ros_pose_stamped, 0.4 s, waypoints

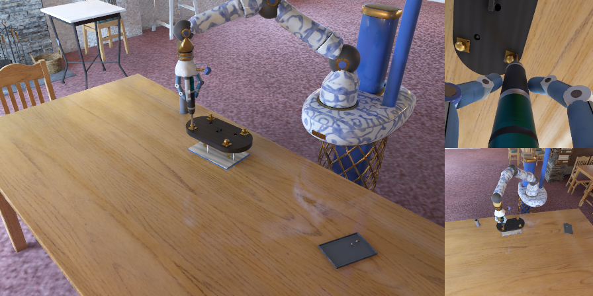R 477 -399 253, 0 4 -100, 98 -19 0, 27, tips 0 -30 146, 18 10 147, -12 7 147. Base. Camera 1382 713 933, -59 -60 -54, -72 70 0
pose: {position: {x: 0.4774, y: -0.3990, z: 0.2529}, orientation: {x: -0.771, y: -0.637, z: -0.015, w: 0.015}}
gripper: {position: 0.0267}
thumb: {thumb_x: 0.0000, thumb_y: -0.0297, thumb_z: 0.1464}
index: {index_x: 0.0176, index_y: 0.0103, index_z: 0.1467}
middle: {middle_x: -0.0120, middle_y: 0.0073, middle_z: 0.1474}
base: {forward: 0.0000, left: 0.0000, turn_left: 0.000}

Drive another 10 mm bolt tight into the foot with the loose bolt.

pose: {position: {x: 0.4768, y: -0.3984, z: 0.2486}, orientation: {x: -0.771, y: -0.637, z: -0.014, w: 0.015}}
gripper: {position: 0.0135}
thumb: {thumb_x: 0.0000, thumb_y: 0.0033, thumb_z: 0.1291}
index: {index_x: -0.0205, index_y: -0.0123, index_z: 0.1143}
middle: {middle_x: 0.0247, middle_y: -0.0141, middle_z: 0.1126}
